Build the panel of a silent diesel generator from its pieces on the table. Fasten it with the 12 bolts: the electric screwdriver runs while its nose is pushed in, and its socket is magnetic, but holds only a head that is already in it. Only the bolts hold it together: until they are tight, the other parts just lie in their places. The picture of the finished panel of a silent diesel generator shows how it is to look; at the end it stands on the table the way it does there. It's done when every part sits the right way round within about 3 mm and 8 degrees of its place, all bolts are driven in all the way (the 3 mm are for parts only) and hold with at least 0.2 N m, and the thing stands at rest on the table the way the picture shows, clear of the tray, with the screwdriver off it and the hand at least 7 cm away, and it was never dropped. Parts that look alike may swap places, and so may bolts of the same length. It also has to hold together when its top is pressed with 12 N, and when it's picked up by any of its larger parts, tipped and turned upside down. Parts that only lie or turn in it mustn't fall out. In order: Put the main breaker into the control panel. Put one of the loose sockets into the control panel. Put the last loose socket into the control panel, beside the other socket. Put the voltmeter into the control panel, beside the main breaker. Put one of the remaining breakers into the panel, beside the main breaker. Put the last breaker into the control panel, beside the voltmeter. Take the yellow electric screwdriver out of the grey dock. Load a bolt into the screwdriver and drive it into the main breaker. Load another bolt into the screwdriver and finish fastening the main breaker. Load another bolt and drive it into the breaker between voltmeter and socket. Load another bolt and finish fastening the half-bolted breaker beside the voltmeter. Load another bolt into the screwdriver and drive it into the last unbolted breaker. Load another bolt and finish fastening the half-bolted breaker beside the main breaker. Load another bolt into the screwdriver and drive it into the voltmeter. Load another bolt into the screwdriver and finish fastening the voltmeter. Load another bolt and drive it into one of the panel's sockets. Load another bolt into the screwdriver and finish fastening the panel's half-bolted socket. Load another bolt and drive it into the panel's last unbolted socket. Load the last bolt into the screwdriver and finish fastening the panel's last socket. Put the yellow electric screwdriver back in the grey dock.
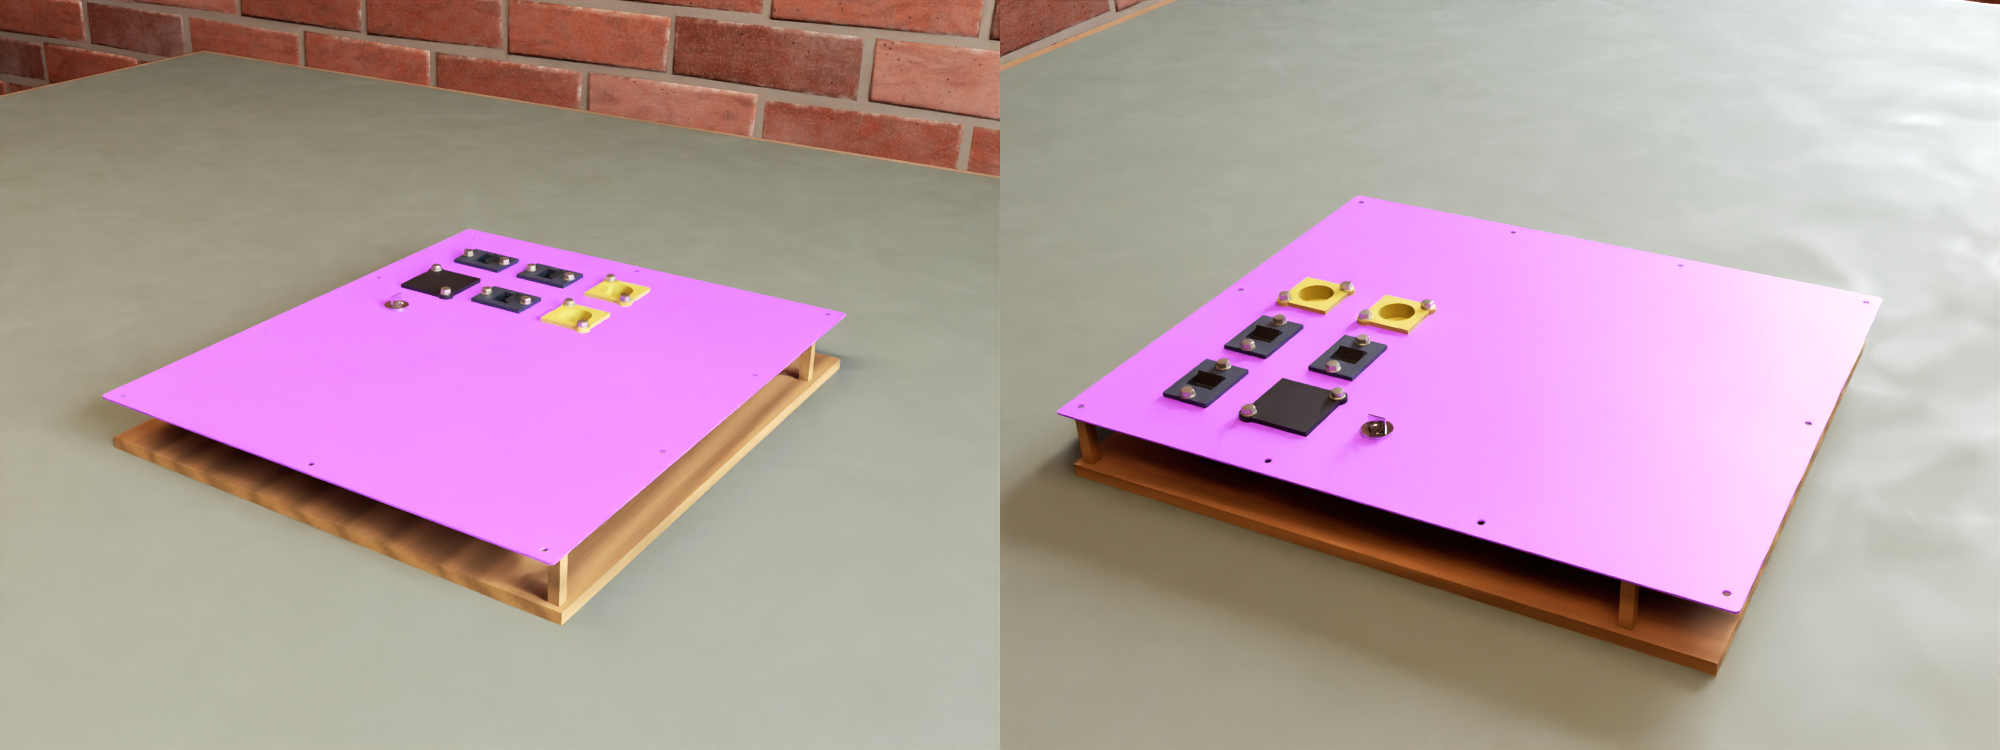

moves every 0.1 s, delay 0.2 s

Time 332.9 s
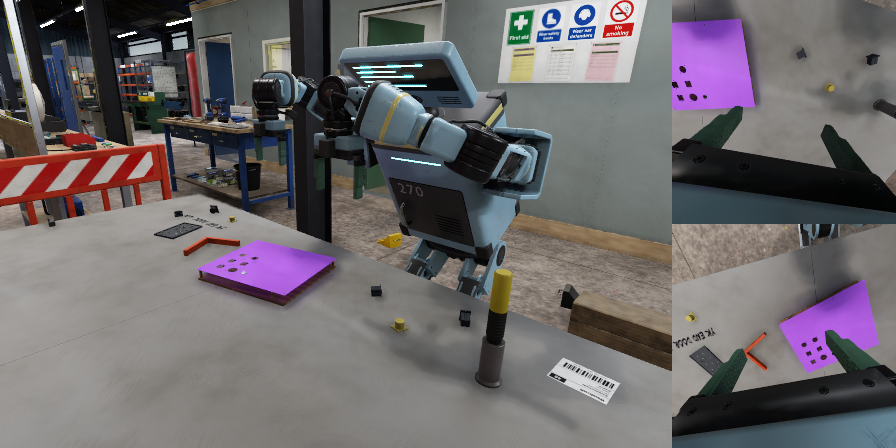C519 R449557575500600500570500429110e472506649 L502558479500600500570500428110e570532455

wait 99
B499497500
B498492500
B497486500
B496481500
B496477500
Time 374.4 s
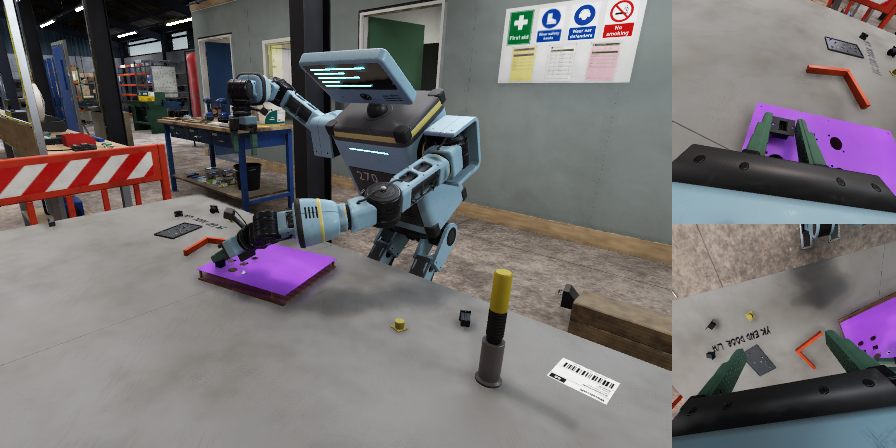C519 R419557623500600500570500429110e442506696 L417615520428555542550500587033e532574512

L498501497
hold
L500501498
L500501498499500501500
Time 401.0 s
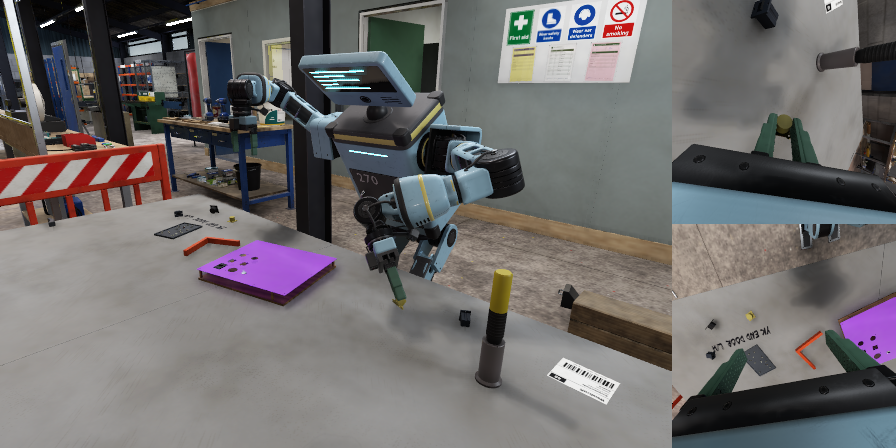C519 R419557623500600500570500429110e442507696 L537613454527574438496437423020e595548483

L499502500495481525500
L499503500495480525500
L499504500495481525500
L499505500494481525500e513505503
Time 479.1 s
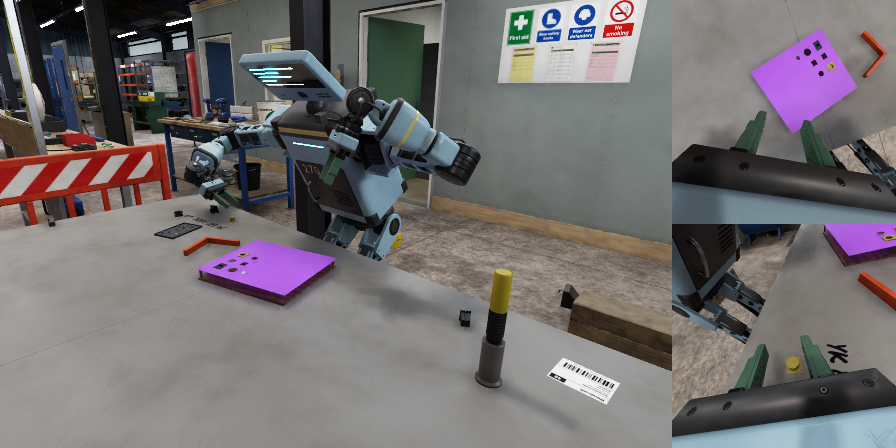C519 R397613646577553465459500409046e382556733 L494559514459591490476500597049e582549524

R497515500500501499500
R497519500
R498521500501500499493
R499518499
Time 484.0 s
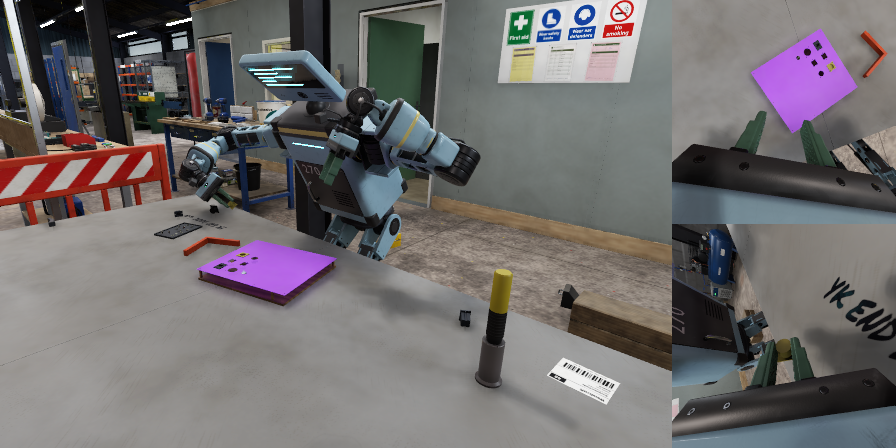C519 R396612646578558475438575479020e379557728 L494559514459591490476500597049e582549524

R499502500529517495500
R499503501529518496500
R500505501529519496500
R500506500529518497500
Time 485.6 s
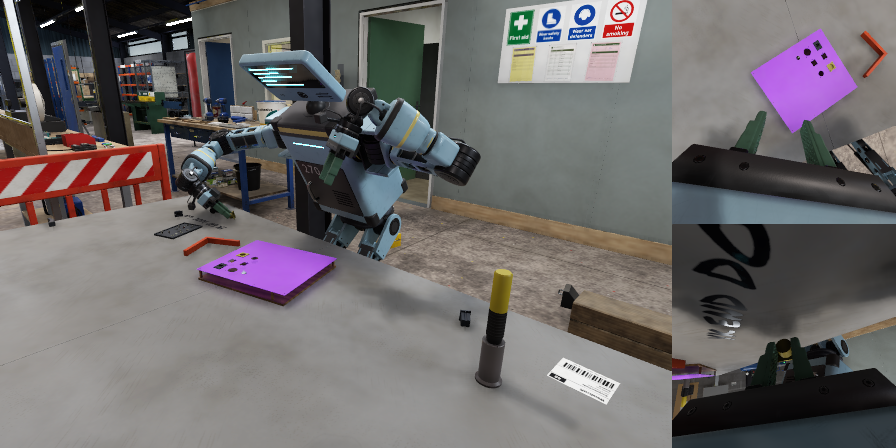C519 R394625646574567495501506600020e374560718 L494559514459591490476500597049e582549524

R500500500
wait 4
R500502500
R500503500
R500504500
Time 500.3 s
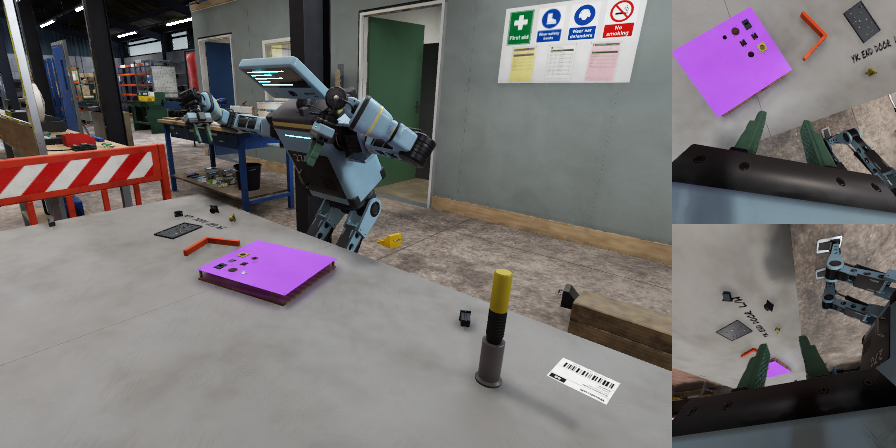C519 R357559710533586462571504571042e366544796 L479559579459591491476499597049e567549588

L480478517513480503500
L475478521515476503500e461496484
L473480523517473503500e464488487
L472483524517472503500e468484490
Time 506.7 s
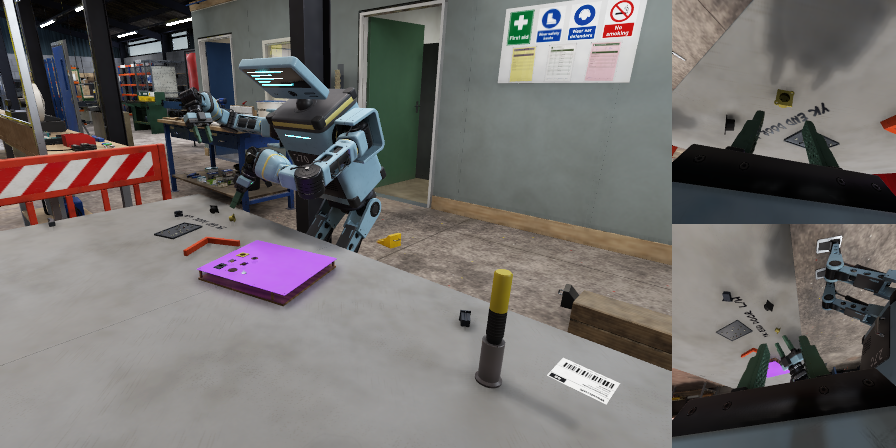C519 R357559710533586462571504571042e366544796 L399614646453588495497493400054e479578595

L500518500500498500500
L500520500501498500500
L501521499501499500494e504508501
L500517499
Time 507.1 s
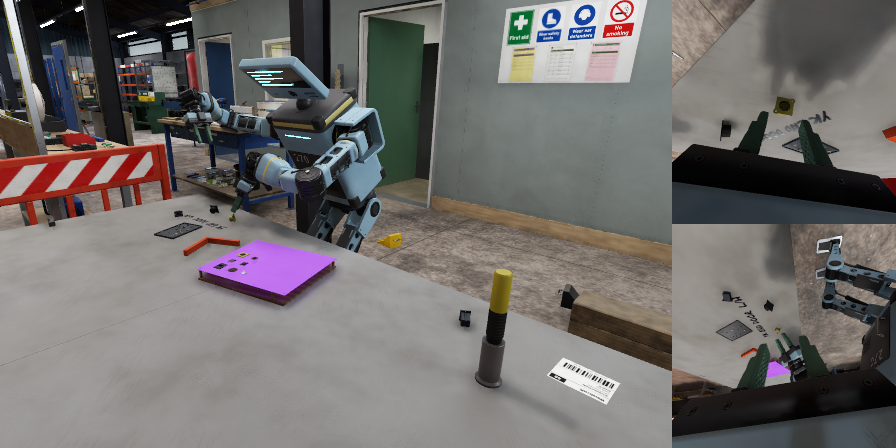C519 R357559710533586462571504571042e366544796 L399618646453588495499494400044e480581596

L500512500
L500508501
L500505501
hold
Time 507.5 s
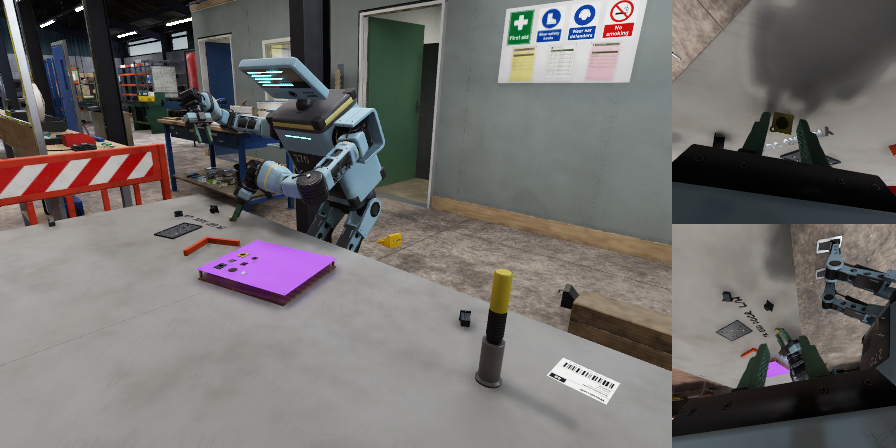C519 R357559710533586462571504571042e366544796 L399626645453588495501495400038e481584596

L500500500
L500500500500499500462
hold
L500500500500500500500
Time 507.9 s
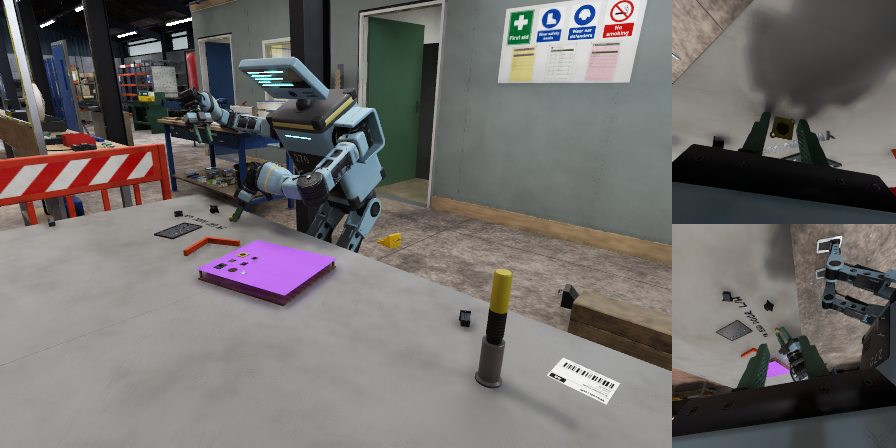C519 R357559710533586462571504571042e366544796 L399628646453588495501495400038e481585597

hold
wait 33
L500499500
L500495500
L500489500
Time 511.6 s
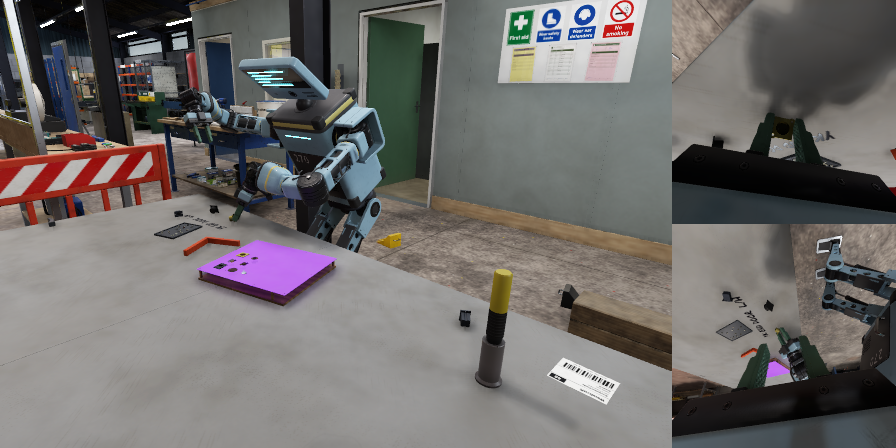C519 R357559710533586462571504571042e366544796 L399628646453588495501495400027e481585597

L500482501
L500475500
L501470497499501499500
L502469492497503498500e496478493
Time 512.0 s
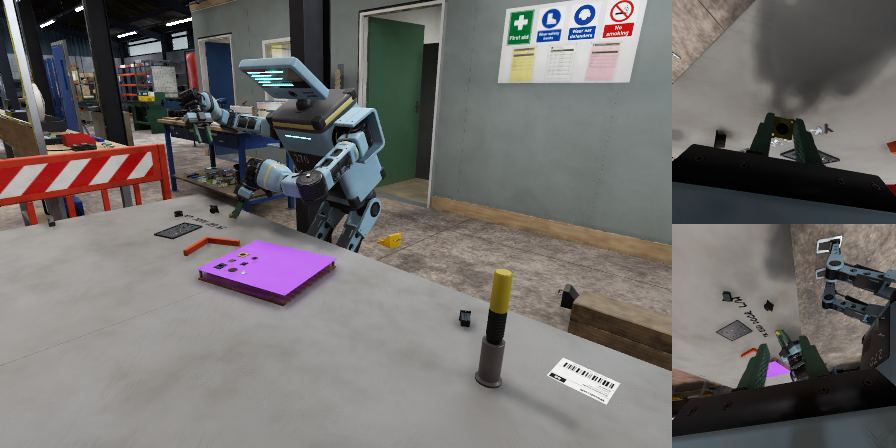C519 R357559710533586462571504571042e366544796 L399623646453588495501495400027e480583596

L505474483495507496500
L509483475492512494500
L513492465488516493500
L516498458485519491500
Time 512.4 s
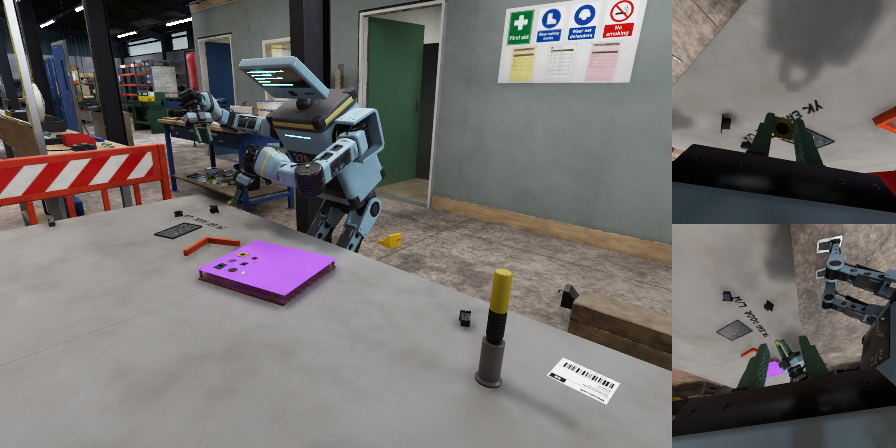C519 R357559710533586462571504571042e366544796 L400612643455589494497492400027e479574593

L518501453484521490500
L518502450484521489500e523479484
L518501449484521489500
L518500449484522490500
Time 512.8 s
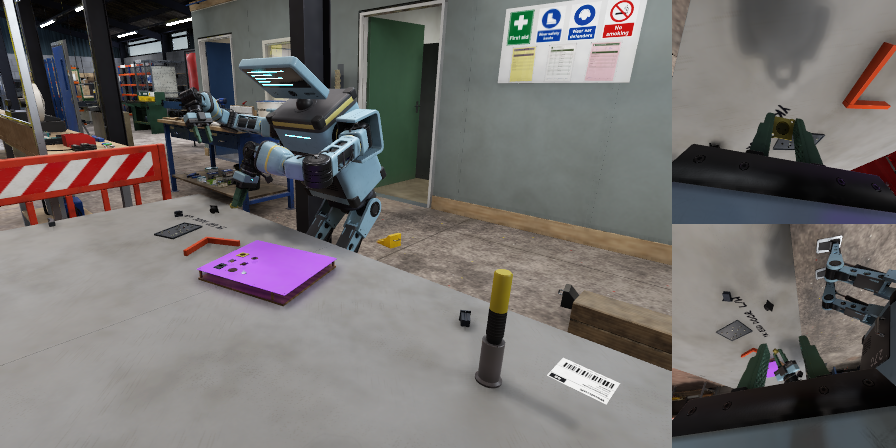C519 R357559710533586462571504571042e366544796 L407609624464592486465473410027e487566586

L518501449484522490500
L518501448483521490500
L517500449483521490500e522485492
L517500449484522489500
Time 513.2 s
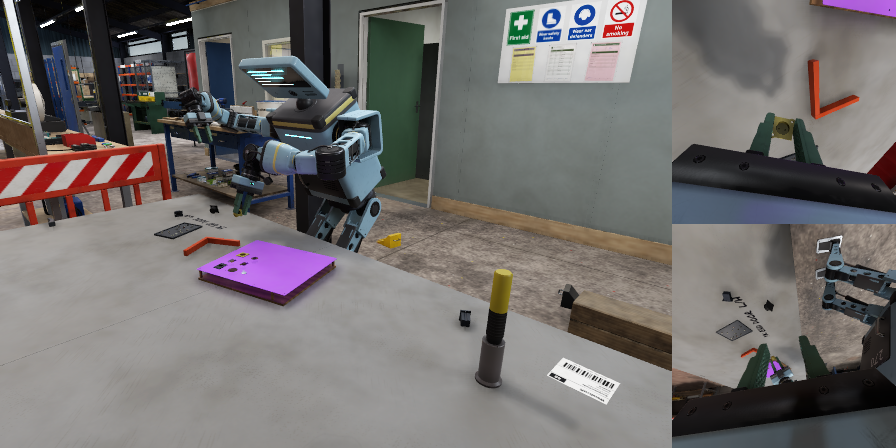C519 R357559710533586462571504571042e366544796 L414609604471593475437462432027e498558580

L516499450484522489500
L516499451484522490500
L517499451483522490500
L517498452483521490500e524490497
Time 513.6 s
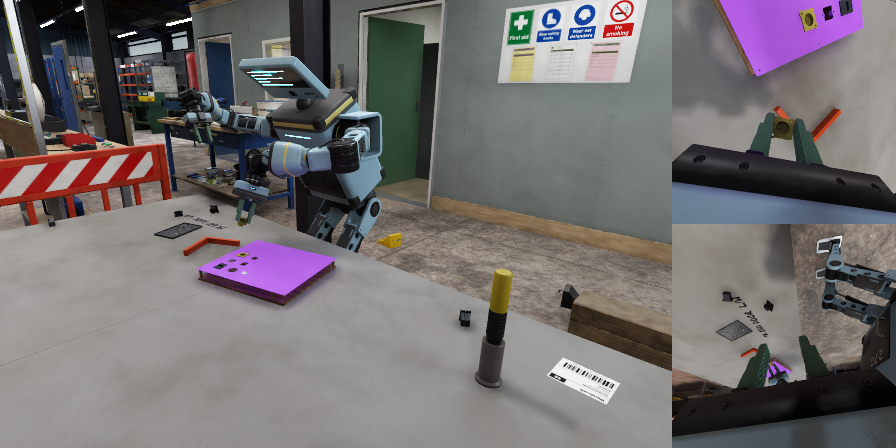C519 R357559710533586462571504571042e366544796 L422609579476588460412462471027e508553577

L516498452483521490500
L514498452484522490500
L514499452484522490500
L514500455485520490500
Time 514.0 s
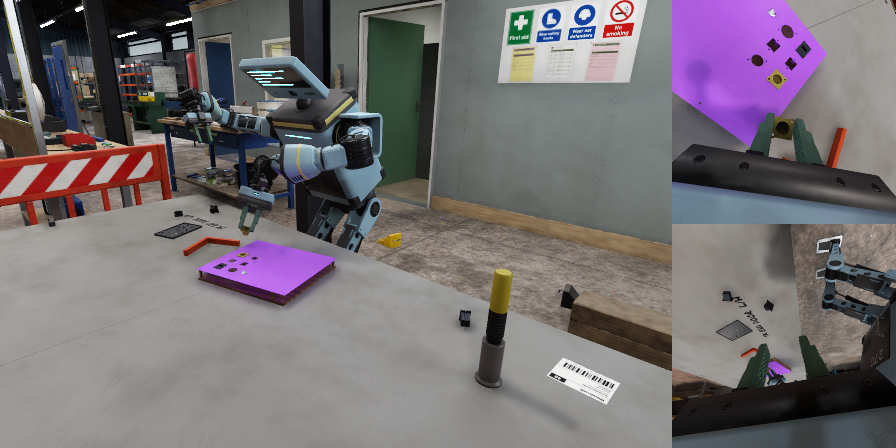C519 R357559710533586462571504571042e366544796 L429609557473580447404474510027e519549575

L512503463487516492500
L510507471490513494500
L507511482494509496500
L502511492497504498500
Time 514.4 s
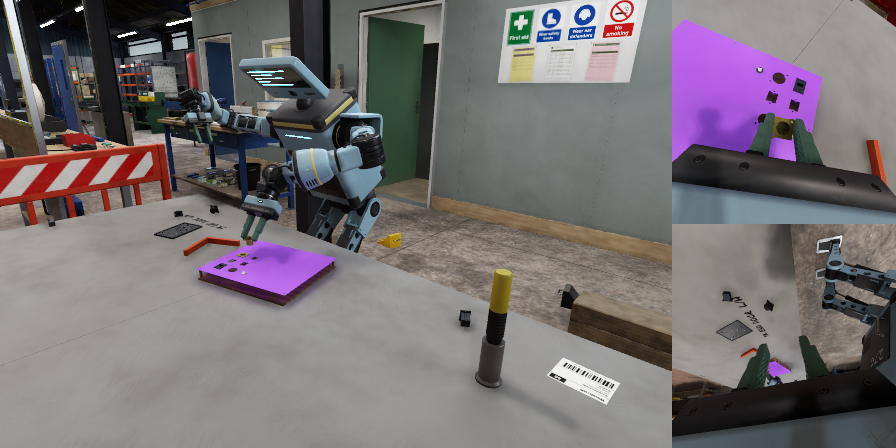C519 R357559710533586462571504571042e366544796 L435609538467572439409494542027e528549575

L501509497
L500507500
hold
L500501500
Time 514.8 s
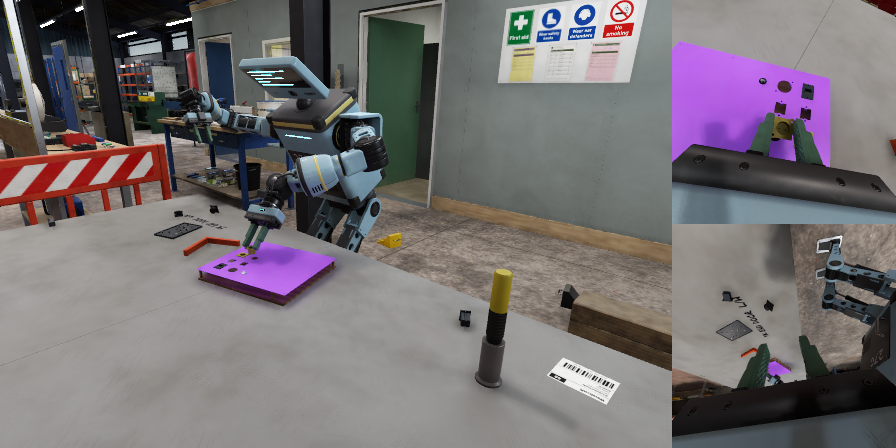C519 R357559710533586462571504571042e366544796 L437614532464569437413501550027e529551576

Le500496500
hold
hold
hold
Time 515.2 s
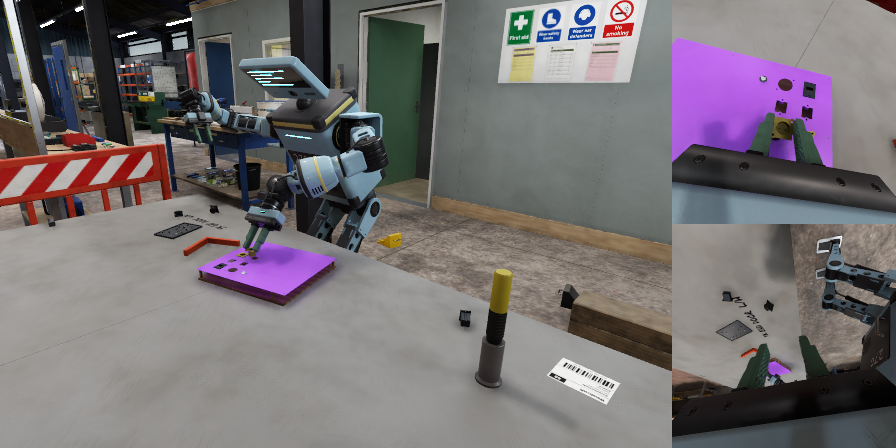C519 R357559710533586462571504571042e366544796 L437615532464569437413500550027e529551576

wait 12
L501501500
L503502500500501500500
L504502500
L504502500
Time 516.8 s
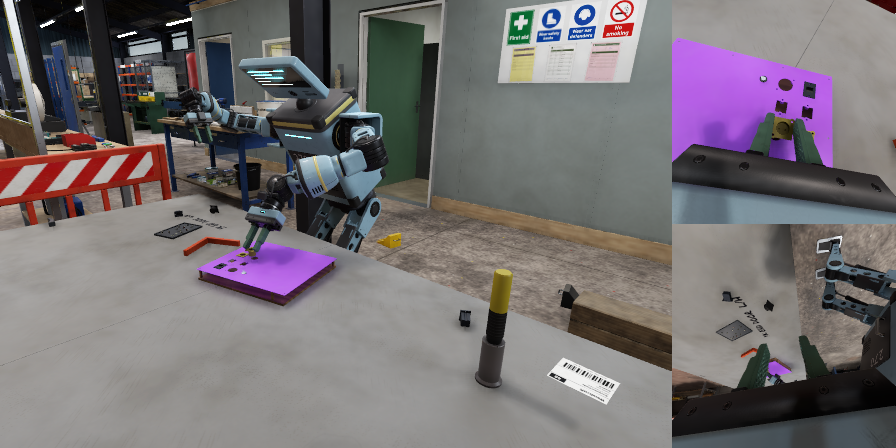C519 R357559710533586462571504571042e366544796 L437615533464569437413500550027e529550576

L503502500
hold
hold
hold
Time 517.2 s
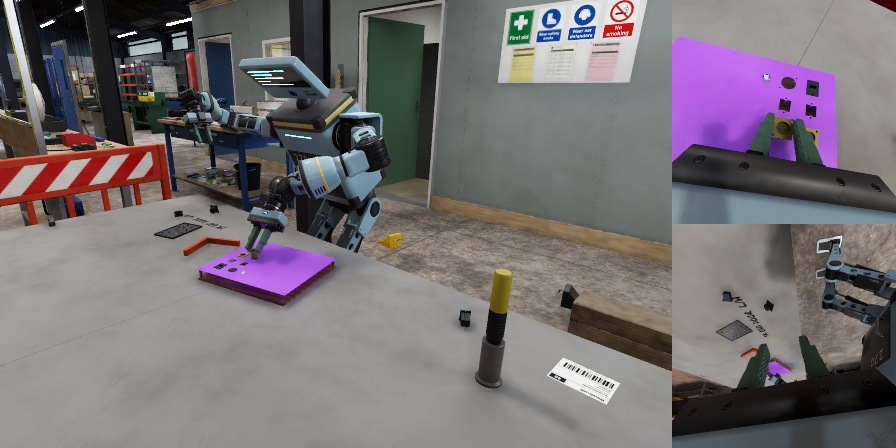C519 R357559710533586462571504571042e366544796 L439616532464569438414500550027e531551576

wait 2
L500501500
L500502500500500501500
L500503500
L500504500
L500504500
L499504500
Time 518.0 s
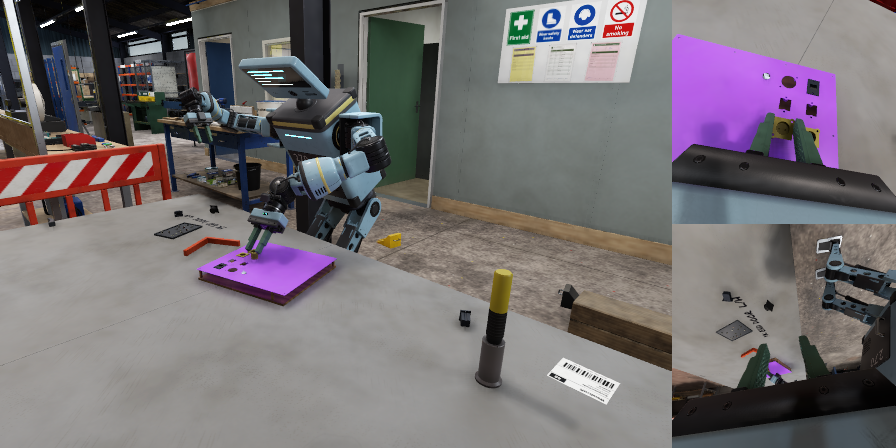C519 R357559710533586462571504571042e366544796 L439616532463569438414500550027e531551576

L499504500
L499504500
L500505500
L500505500
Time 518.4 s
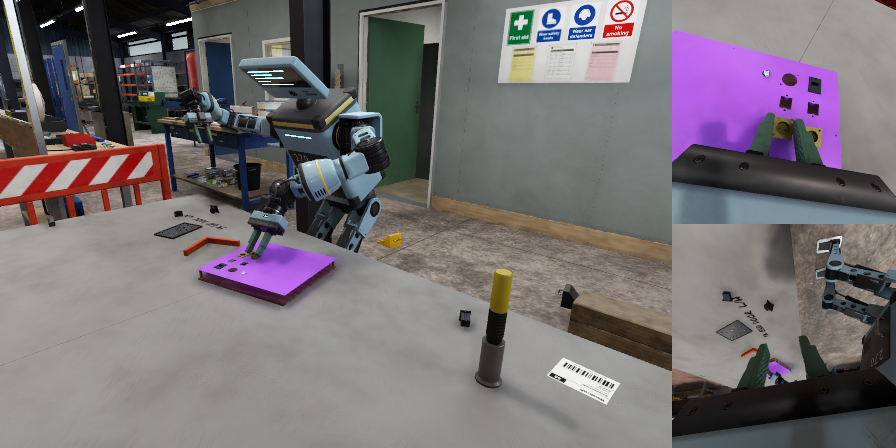C519 R357559710533586462571504571042e366544796 L439618532464569437414500550027e530552576

L500505500
L500504500
L500504499
L500500500
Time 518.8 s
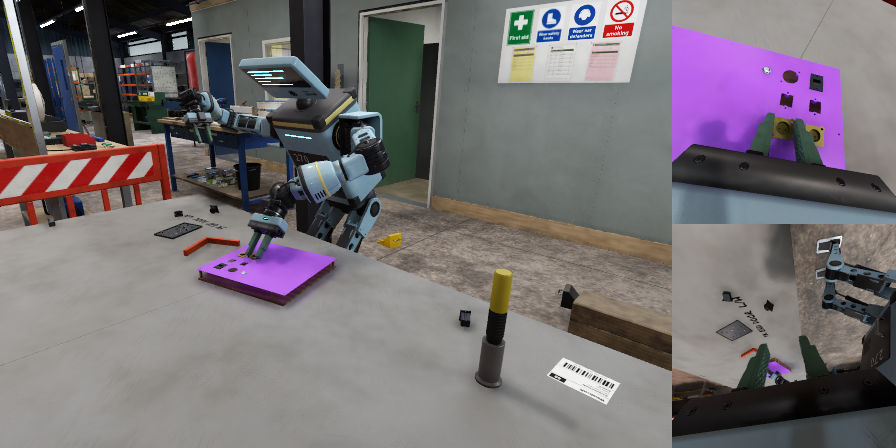C519 R357559710533586462571504571042e366544796 L439620532463569438414500550027e530553576

hold
hold
hold
hold
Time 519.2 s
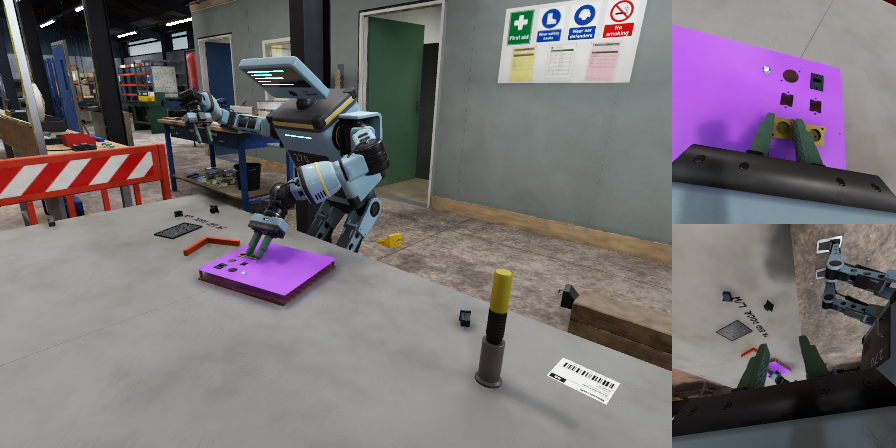C519 R357559710533586462571504571042e366544796 L439620533463569437414500550027e530553576

hold
hold
L500500499500500500515
L500500499500500500504
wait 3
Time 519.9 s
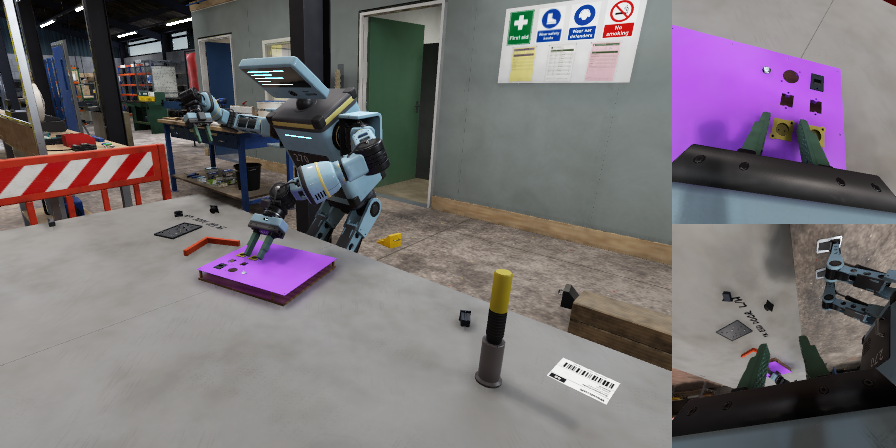C519 R357559710533586462571504571042e366544796 L439620532463569438414500550042e530553576

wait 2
L500499500
L500498501
L500494501
L501490501500500500505
L502485502
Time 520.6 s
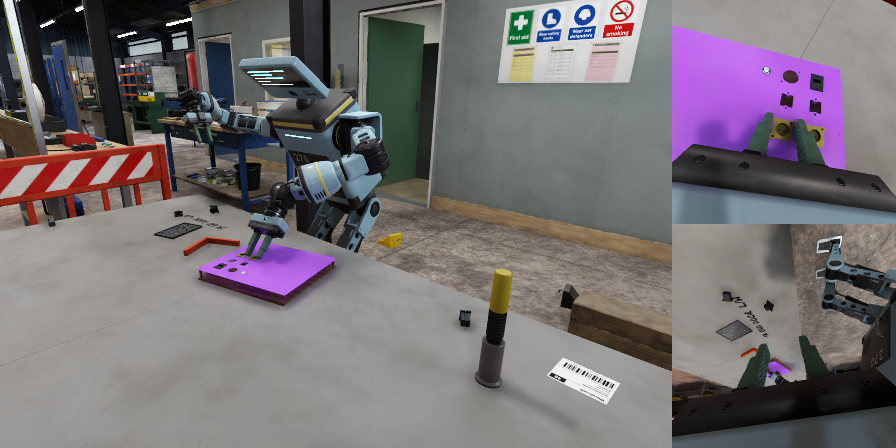C519 R357559710533586462571504571042e366544796 L439620532463569438414500550031e530553576

L502480503500500500518
L501477502
L501478502
L500482501
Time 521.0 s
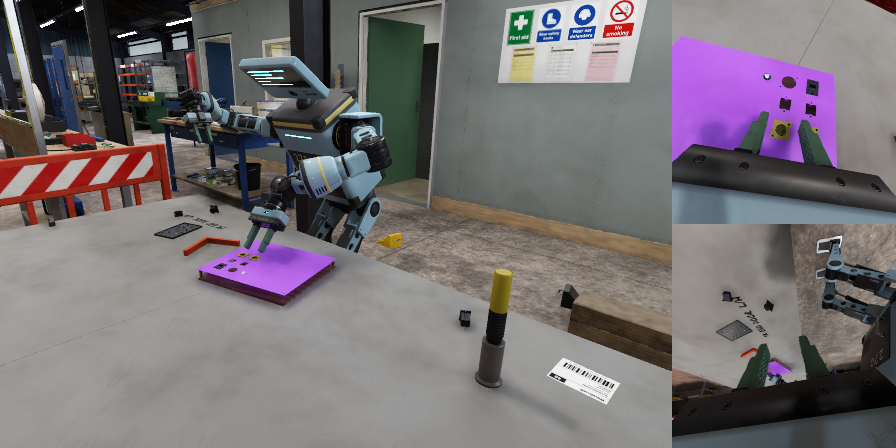C519 R357559710533586462571504571042e366544796 L439614533463569437414500550049e532550576

L500488501
L500493500
hold
hold
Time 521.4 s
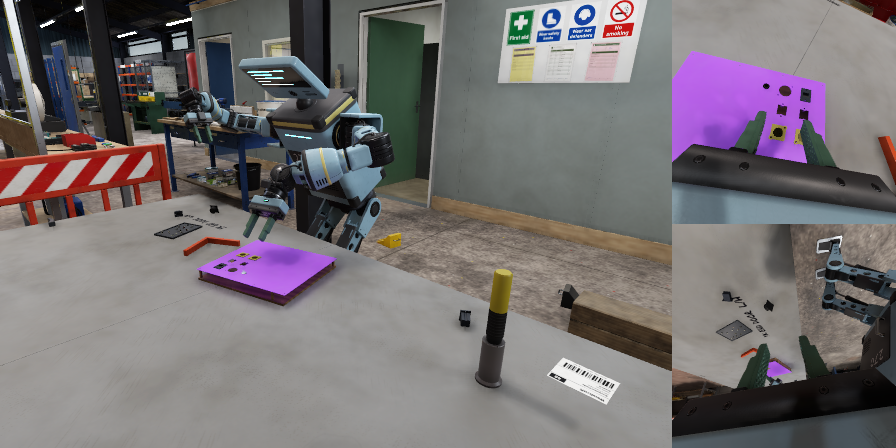C519 R357559710533586462571504571042e366544796 L440606534463569437414500550049e534547576

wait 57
B500502500
B500504500
B500507500
B500510500
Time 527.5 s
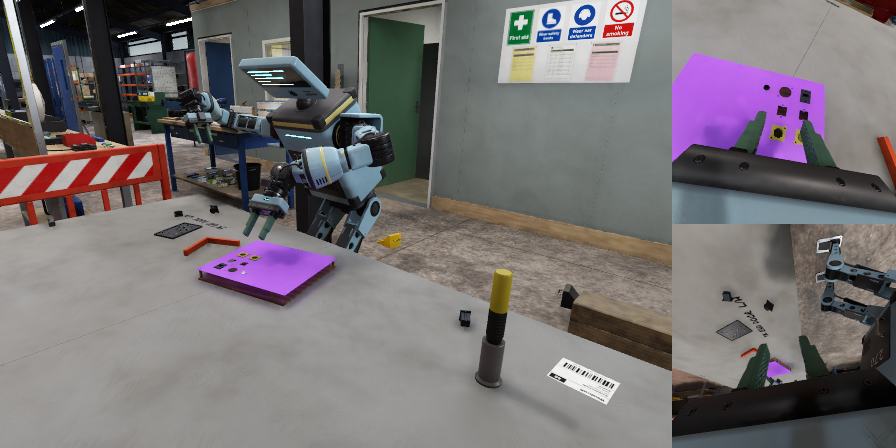C519 R357559710533586462571504571042e366544796 L440605534463569437414500550049e534547576

B500513500
B501516500
B501519500
B500522500
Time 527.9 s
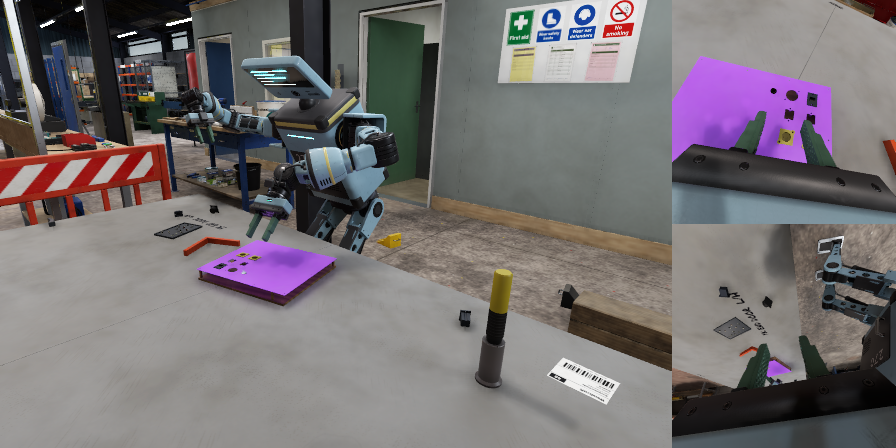C519 R360559706533586462571504571042e369544793 L443605530463569437414500550049e537547573

B500524500
B501526500
B501528500
B500530500
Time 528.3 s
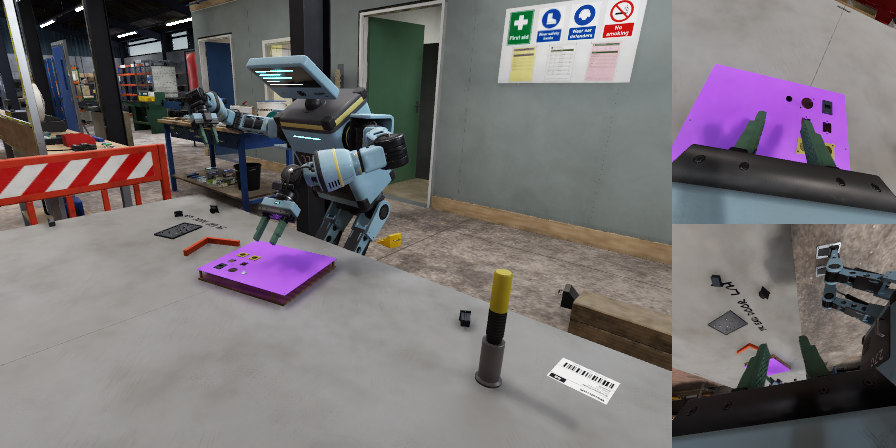C519 R366559700533586462571504571042e376544786 L449605524463569438414500550049e544547566

B500532500
B501534499
B501535499
B501536500
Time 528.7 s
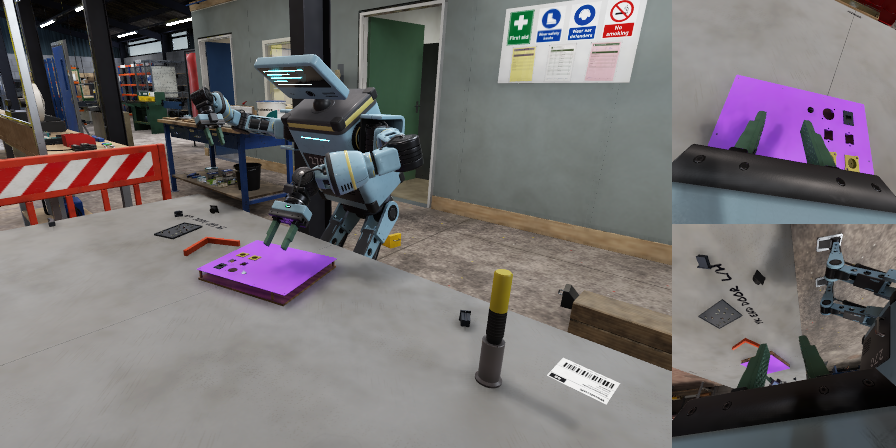C519 R377559689533586462571504571042e385544776 L460605513463569438414500550049e553547556

B501537500
B501538500
B500538500
B500539500
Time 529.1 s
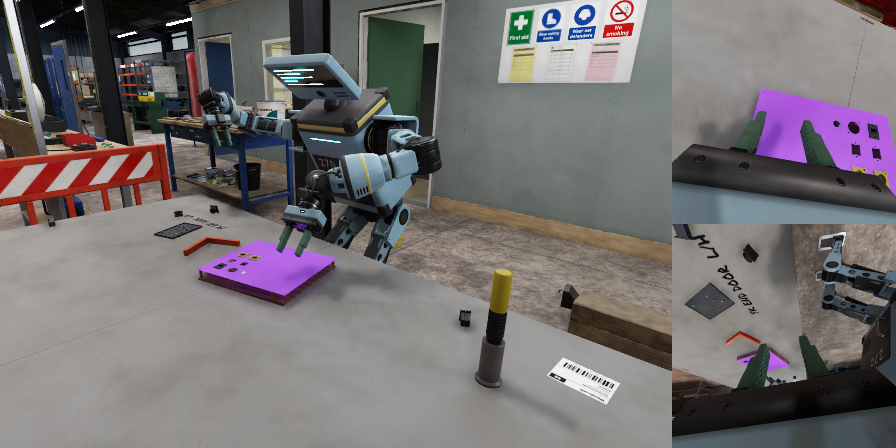C519 R388559677533586462571504570042e396544764 L470605501463569438414500551049e563547544

B501539500
B501538500
B501538500
B501537500
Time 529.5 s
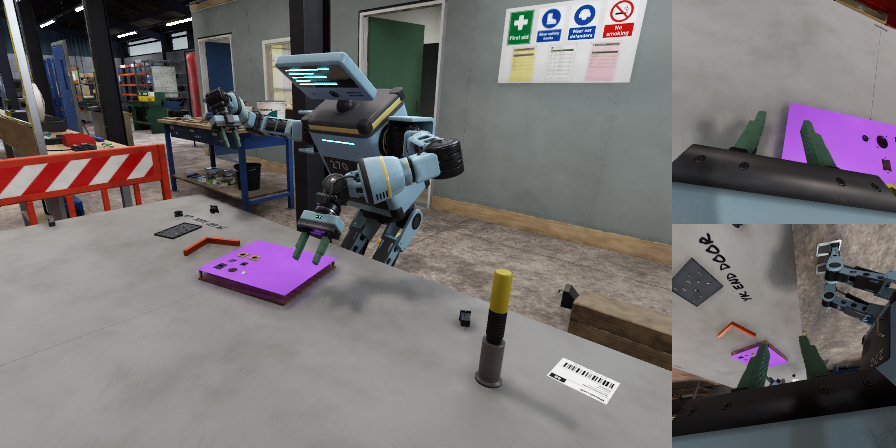C519 R400559665533586462571504570042e408544752 L482605488463569438414500550049e575547532

B501536500
B500535500
B500535499
B501533499
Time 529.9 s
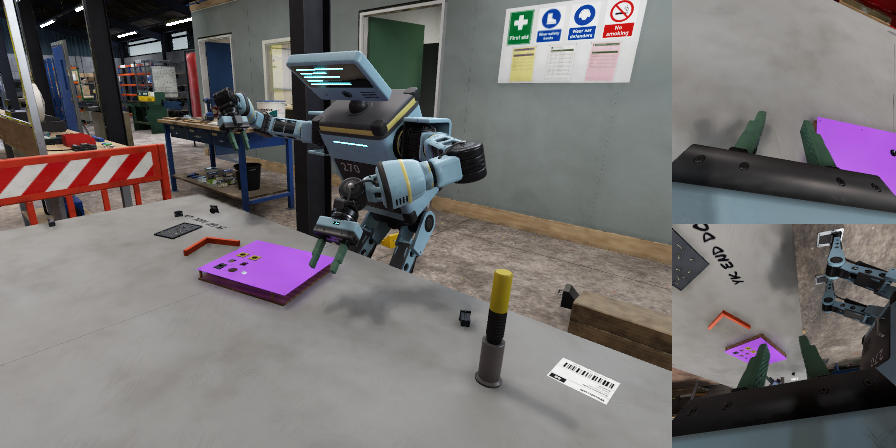C519 R411559653533586462571504570042e419544740 L493605476463569438414500551049e587547520

B501531500
B501529500
B500527500
B500525500
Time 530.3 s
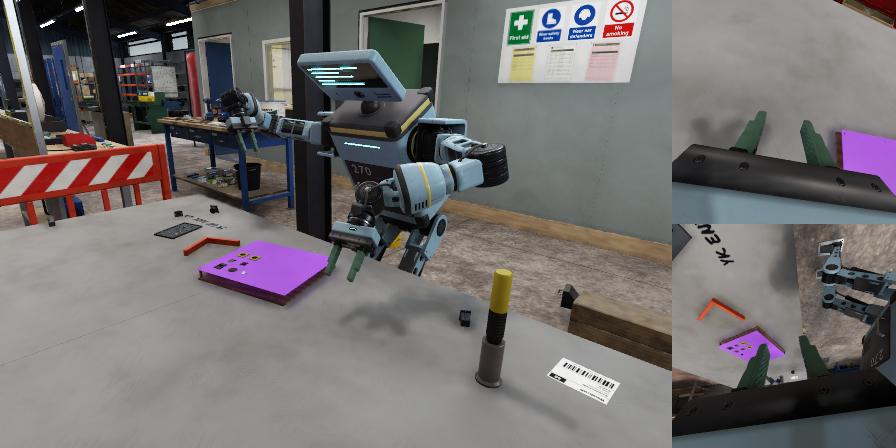C519 R421559642533586462571504570042e429544729 L503605466463569438414500551049e597547509

B500522500
B501519500
B501517500
B500514500
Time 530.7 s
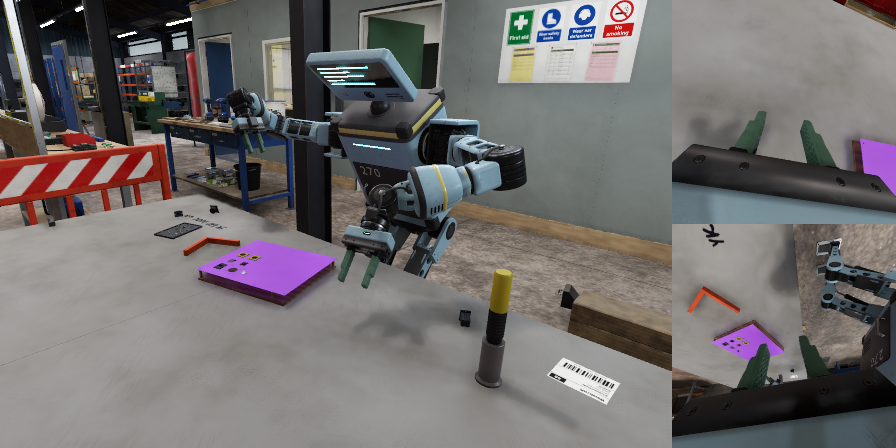C519 R428559635533586462571504570042e437544721 L510605458463569438414499551049e604547501

B500511500
B500508500
B500505500
B500502500
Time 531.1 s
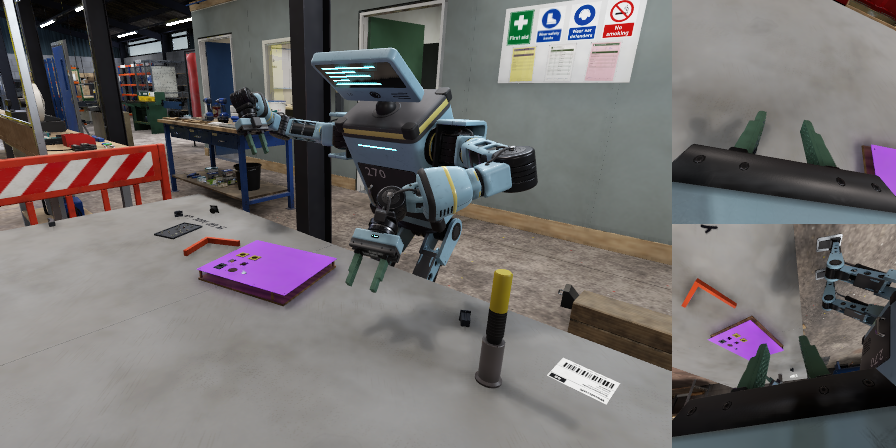C519 R432559630533586462571504570042e441544716 L514605454463569438414500551049e608547496

hold
hold
hold
hold
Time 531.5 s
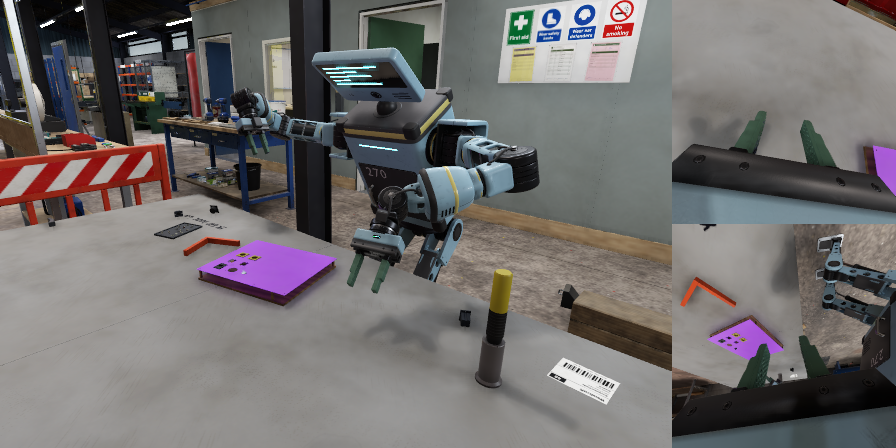C519 R432559630533586462571504570042e442544715 L515605453463569438414500551049e609547495

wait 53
R499501501 L501499501501499500500
R496504503499502499500 L503498503502496502500
R492508507498504497500 L506495505504493504500
R487513512497507495500 L510491509508488506500
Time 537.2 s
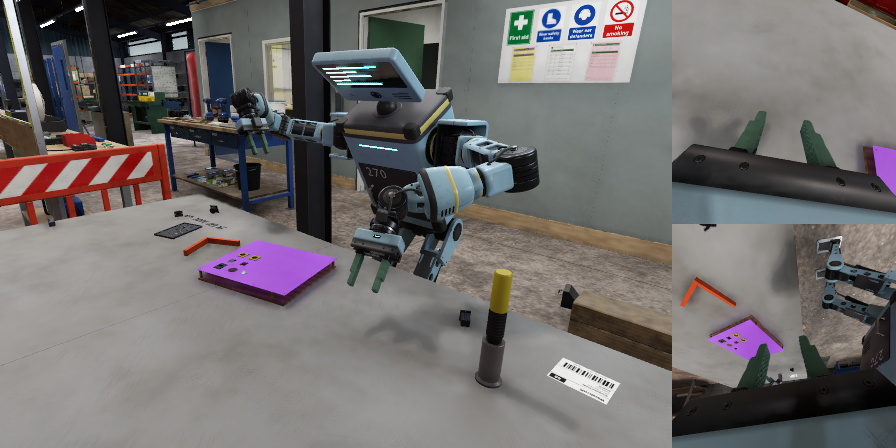C519 R432559630533586462571504570042e442544715 L515605453463569438413499550049e609547495

R482518516496509493500 L514486513512482508500
R477523520496511492500 L516483517514478510500
R473526522496513492512 L518482519515476511500
R471527523496515493500 L519481520516474511500
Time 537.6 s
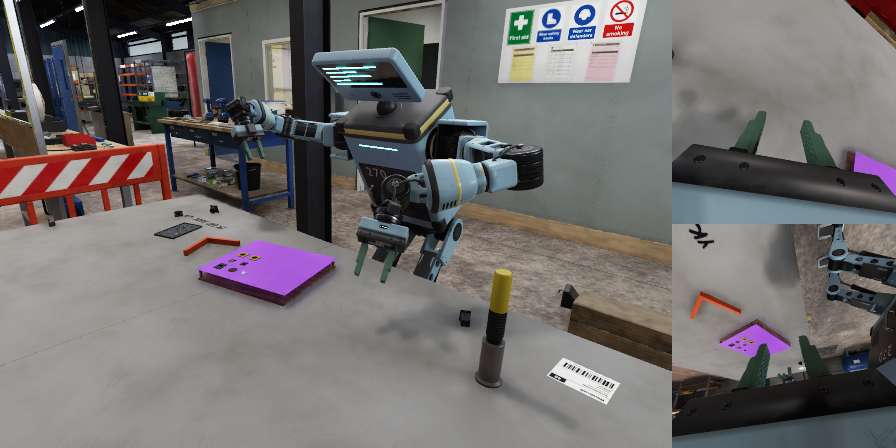C519 R426566636536581453579501561042e447545721 L520600458469574440405484528049e612546496

R471527523496516494515 L519481520517474511500
R471527523496516495500 L518480520517475512500
R471527524497516496500 L518479520516475512500e514491504
R470527524498517497500e507501507 L518479520516474511500
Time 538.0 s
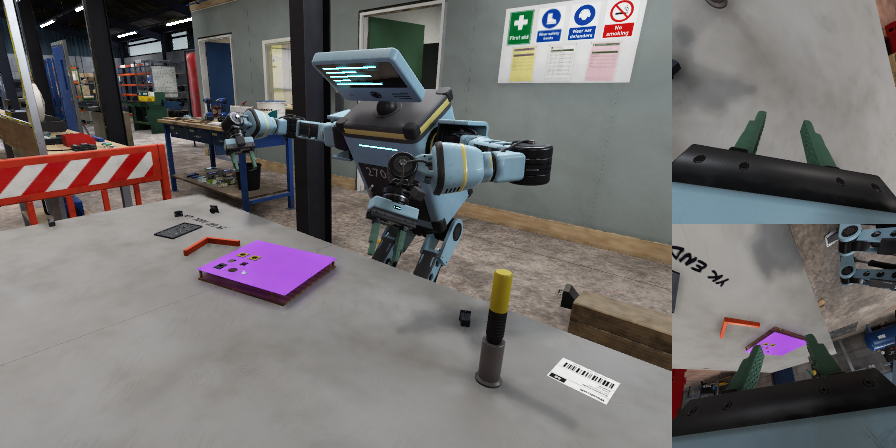C519 R414576645533575442589495545059e453545728 L527593466476582448406467490049e618544497

R469527524499517497500 L518480520517474511500
R470526524500517498500 L518480521517475511500
R469526525501518499500 L518477520517475512500e518493507
R469527525502518500500 L517478520517475512500
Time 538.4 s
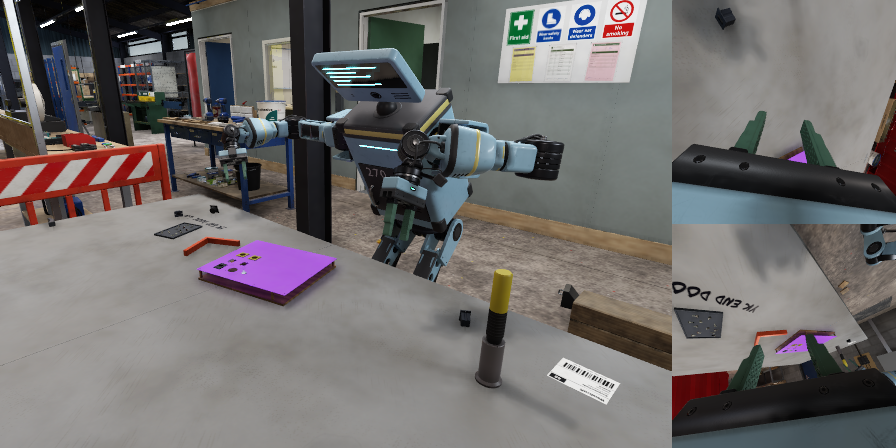C519 R399590656519571432598491518059e456545731 L536582476479590462429459443049e624542498

R469528525502518501500e500504500 L515479521517474512500
R470528526503518501500 L515481521517474512500e518499508
R471525525504517502500e499503499 L515480521516475511500
R474522522504515502500 L515479520516475512500e521498511
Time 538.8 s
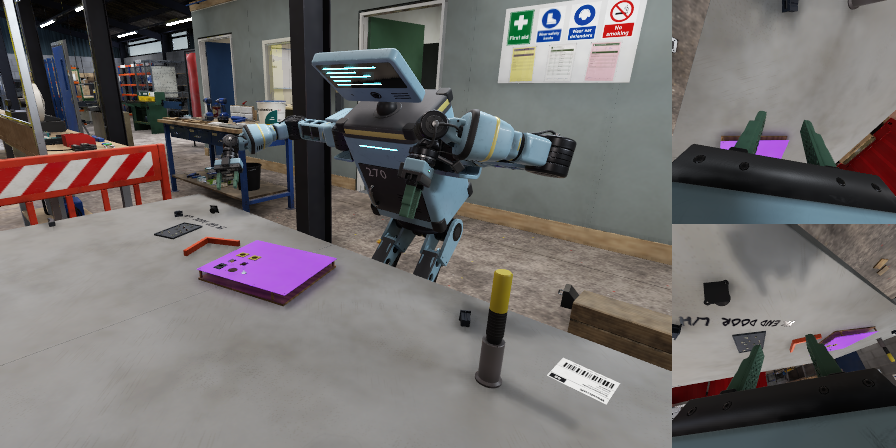C519 R387600666503572431599490494059e456545731 L543574484474593475460466415049e632541501

R479521519504513502500 L516481519516476511500
R484514514503509502500 L514480516514478510500
R490511509503505501500 L511485514512482508500
L507488510509488506500
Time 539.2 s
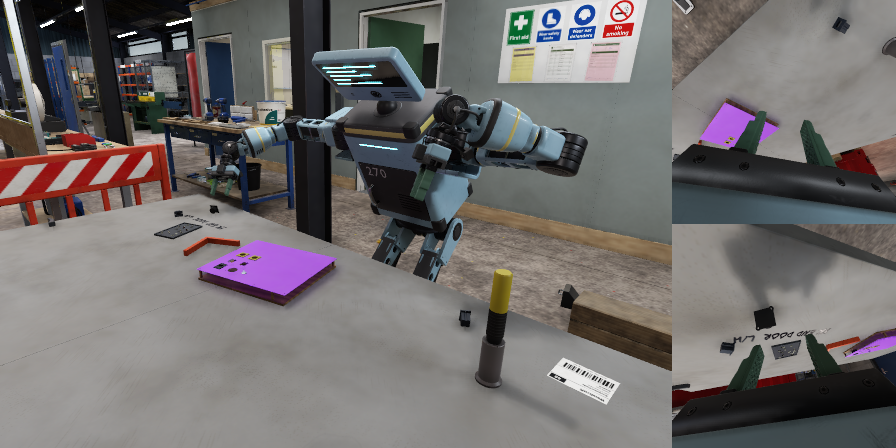C519 R376610676486575436595494471059e455546730 L550565493465593486500485401049e641540506

R499500501500501500500 L504493506505493504500
L502497502
L501499500501499500500
hold
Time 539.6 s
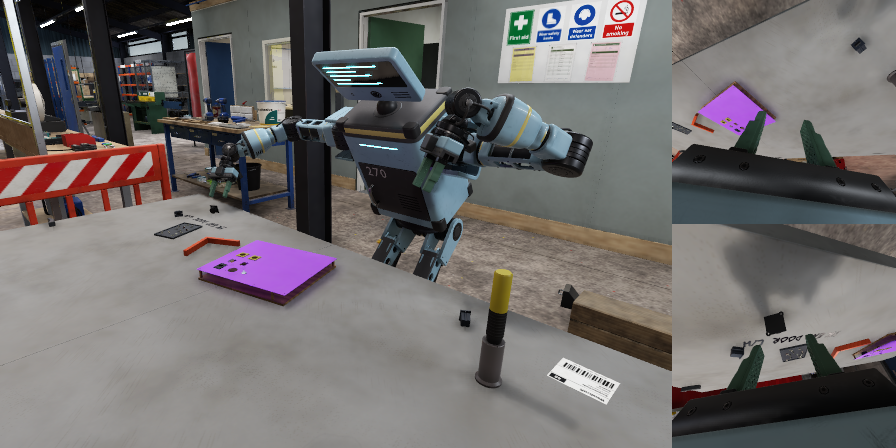C519 R373613679482576438594495466059e454546730 L553560498459591490522500402049e646541509

hold
R500500500
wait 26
R500500500501500500500
R498501499503499499500
